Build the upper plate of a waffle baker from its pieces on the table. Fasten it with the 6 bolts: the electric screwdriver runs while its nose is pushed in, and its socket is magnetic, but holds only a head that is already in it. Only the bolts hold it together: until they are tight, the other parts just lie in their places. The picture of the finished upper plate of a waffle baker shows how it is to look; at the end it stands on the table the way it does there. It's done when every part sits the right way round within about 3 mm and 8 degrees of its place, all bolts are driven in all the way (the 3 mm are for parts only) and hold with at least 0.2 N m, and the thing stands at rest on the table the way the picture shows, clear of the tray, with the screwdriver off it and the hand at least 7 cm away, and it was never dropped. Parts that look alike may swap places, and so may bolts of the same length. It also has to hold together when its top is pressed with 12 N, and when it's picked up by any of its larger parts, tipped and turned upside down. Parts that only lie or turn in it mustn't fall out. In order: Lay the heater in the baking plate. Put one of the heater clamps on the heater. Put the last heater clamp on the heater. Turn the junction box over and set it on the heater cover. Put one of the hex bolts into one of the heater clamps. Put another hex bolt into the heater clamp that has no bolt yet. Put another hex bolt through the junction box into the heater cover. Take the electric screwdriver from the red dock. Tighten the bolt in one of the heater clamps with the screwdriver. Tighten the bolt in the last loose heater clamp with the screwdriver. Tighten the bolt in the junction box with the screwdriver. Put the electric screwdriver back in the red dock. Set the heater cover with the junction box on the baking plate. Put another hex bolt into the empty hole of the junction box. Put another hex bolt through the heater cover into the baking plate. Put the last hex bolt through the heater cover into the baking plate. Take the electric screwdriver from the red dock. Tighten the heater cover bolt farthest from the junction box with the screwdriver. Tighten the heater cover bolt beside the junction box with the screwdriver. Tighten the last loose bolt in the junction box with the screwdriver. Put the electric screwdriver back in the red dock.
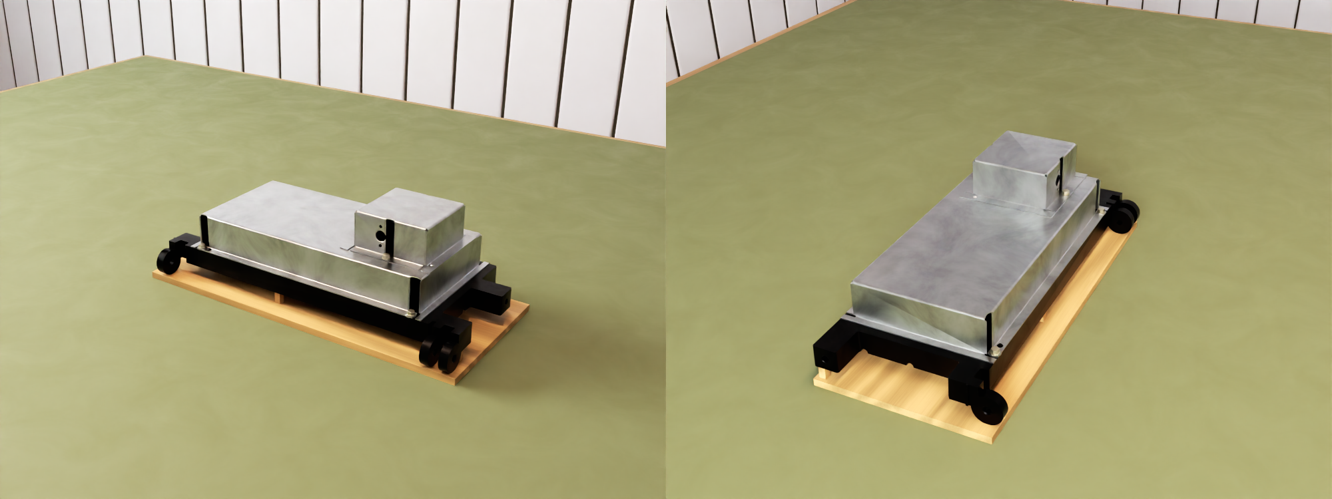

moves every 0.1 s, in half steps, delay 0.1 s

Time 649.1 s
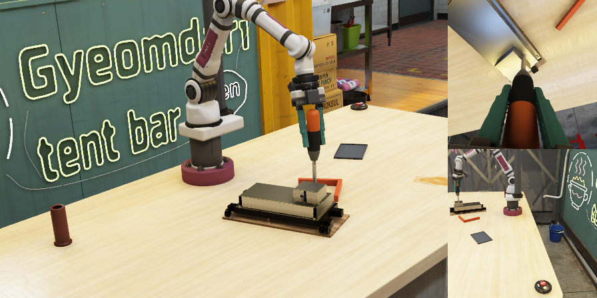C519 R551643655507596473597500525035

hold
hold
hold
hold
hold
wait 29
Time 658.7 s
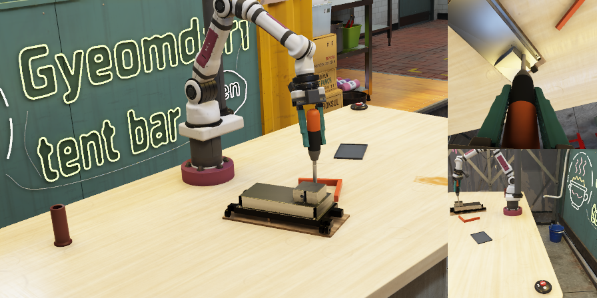C519 R551643655507596473597500525035

hold
R501506502
R501506502
hold
R500506500
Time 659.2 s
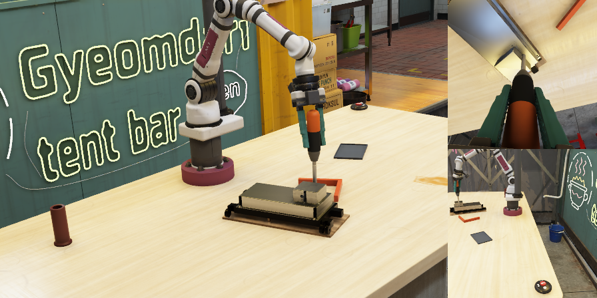C519 R551644655507596473597500525035

R500506500
hold
hold
hold
hold
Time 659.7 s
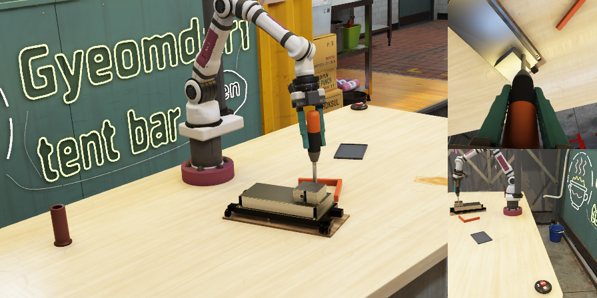C519 R551644655507596473597500525035

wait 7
R500506500
hold
R501508502
hold
hold
R500508500
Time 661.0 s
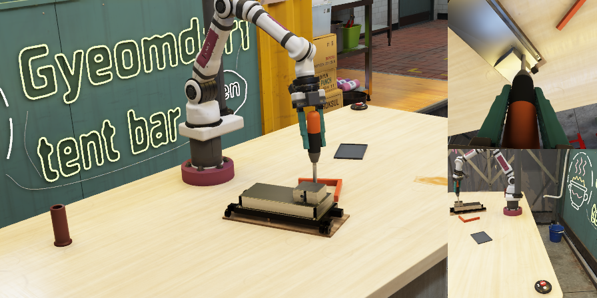C519 R551645655507596473597500525035

hold
R500508500
hold
R498508501
hold
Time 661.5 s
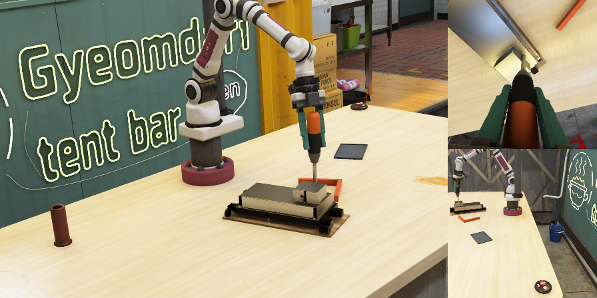C519 R551645655507596473597500525035

R500508500
R501508502
R501510502
hold
hold
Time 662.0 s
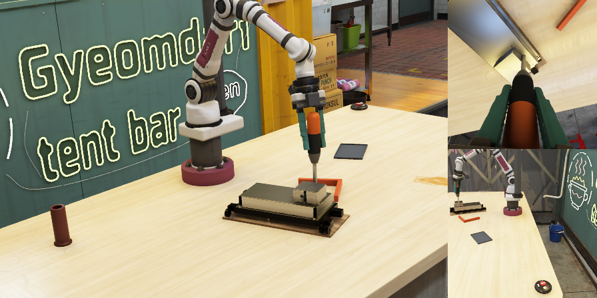C519 R551645655507596473597500525035

hold
hold
hold
hold
hold
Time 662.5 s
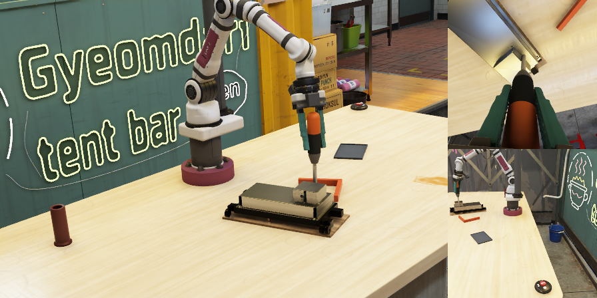C519 R551645655507596473597500525035

hold
hold
hold
hold
hold
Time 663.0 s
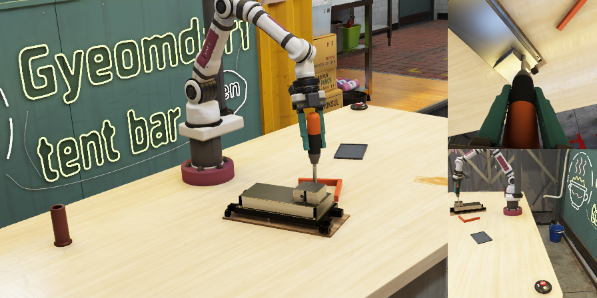C519 R551645655507596473597500525035

hold
hold
hold
hold
hold
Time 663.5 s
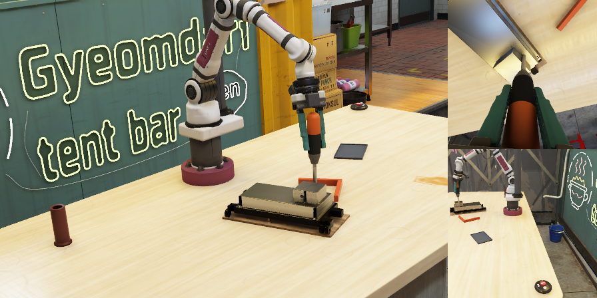C519 R551646655507596473597500526035

hold
hold
hold
hold
hold
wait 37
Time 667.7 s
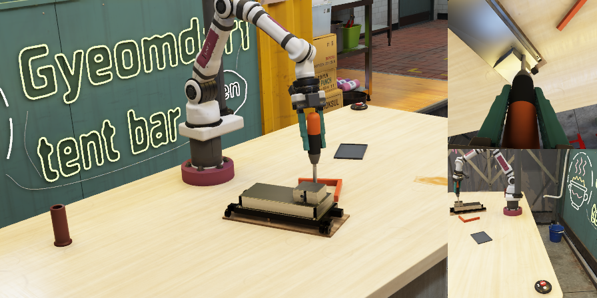C519 R551646655507596473597500525035

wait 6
R500504500
R501492502
R502476506
R506462511
R505450512502502499500
R480450501500510500500
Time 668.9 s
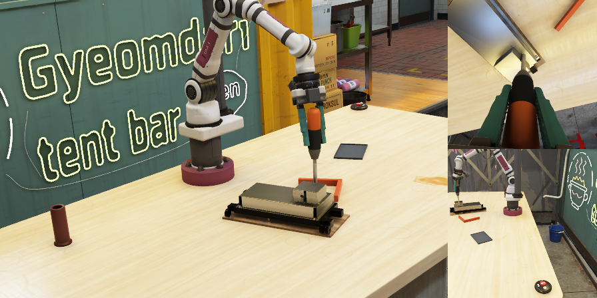C519 R552640657507596473597500525035

R450452487500518500500
R422468474500522500500
R404486465500524500500
R397496463498524501500
R395496467500524503500
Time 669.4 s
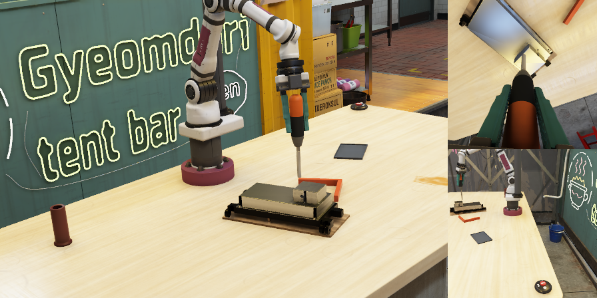C519 R535632651504596473600499508035

R395494470500526503500
R395494470500526503500
R393496471500524503500
R391496471500524503500
R392496473498524501500
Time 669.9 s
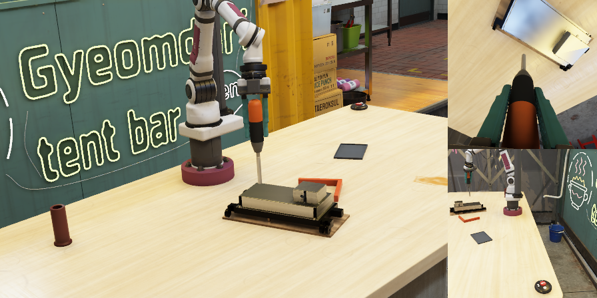C519 R508631644497596473599499487035

R394496478498524501500
R394496481500524503500
R389498482500526503500
R389498485500526503500
R389496488500524503500
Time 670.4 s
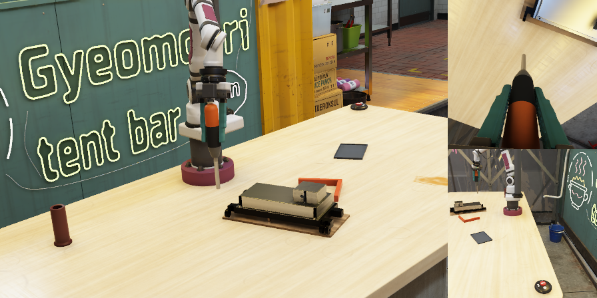C519 R480631639492596474594499466035

R392496488500524503500
R392496485500524503500
R392498488500524503500
R393498492500524503500
R391496497498524501500
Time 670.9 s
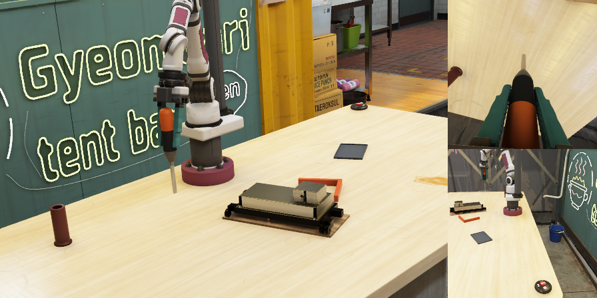C519 R452631636486596477585499447035

R389494498498524501500
R388496502500526503500
R389496503500526503500
R389496503500524503500
R390496502500524503500
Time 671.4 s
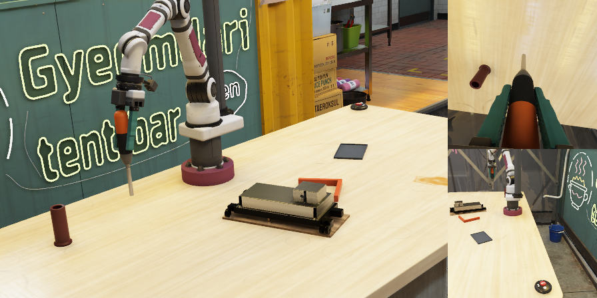C519 R424630636482596480571499430035

R389496503500524503500
R389494503500524503500
R387492505500524503500
R392496504500524503500
R400508505500522503500
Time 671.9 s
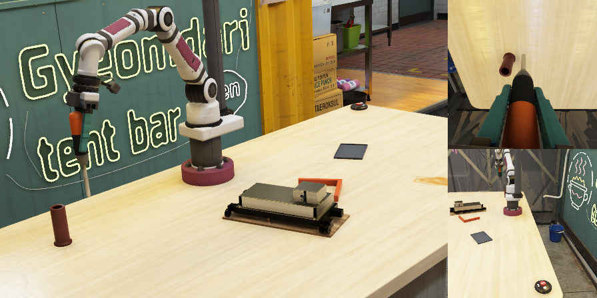C519 R395629638478596485555500416035

R416520505500518503500
R444526505
R473530502
R492538499498502501500
R497548500
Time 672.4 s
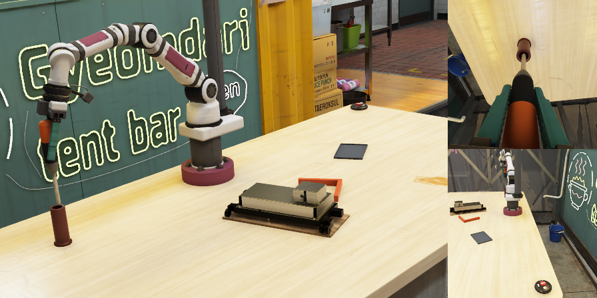C519 R380636639476596488546500411035

R500552500
R498554501
R500554500
R500552500
R500546500
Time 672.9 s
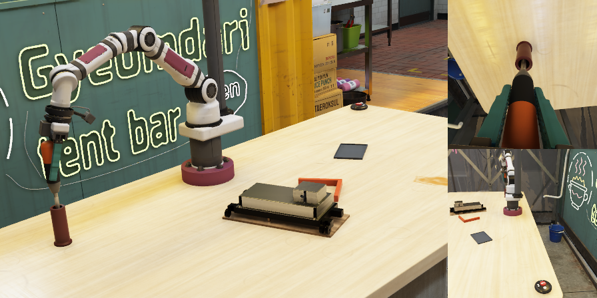C519 R380650639476596488545500411035

R500538500
R500526500
R501520502
R501512502
R500506500
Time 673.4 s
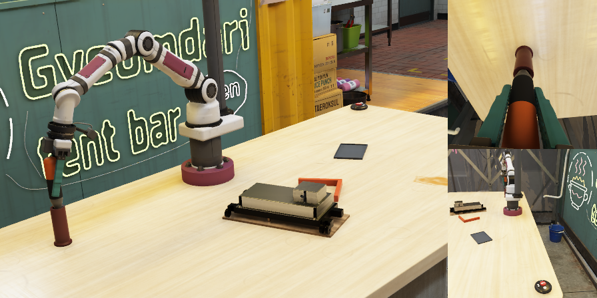C519 R380659639476596487545500411035

R501502502
R501502502
hold
R501504502502500499527
hold
hold
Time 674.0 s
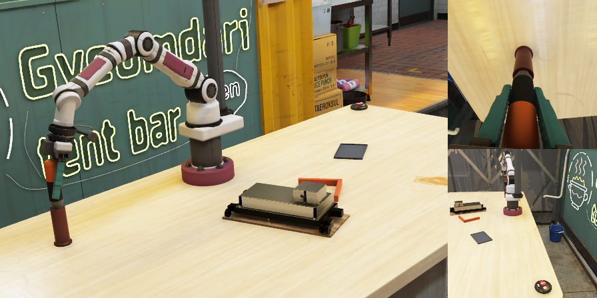C519 R380660638476596487545499411037

hold
hold
hold
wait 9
R514500507
R528500516
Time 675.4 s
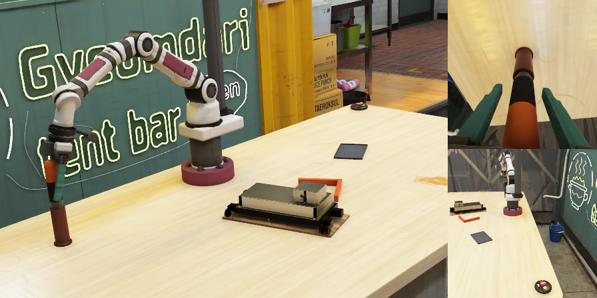C519 R380660639476596488545500411062

R542500523
R547498526
R543498524500500500500
R535500518
R525502511
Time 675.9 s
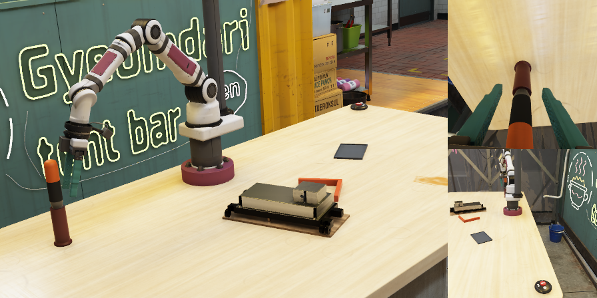C519 R391660644475596487545499411062

R515500509
R509500505
R505500503
R504500502
hold
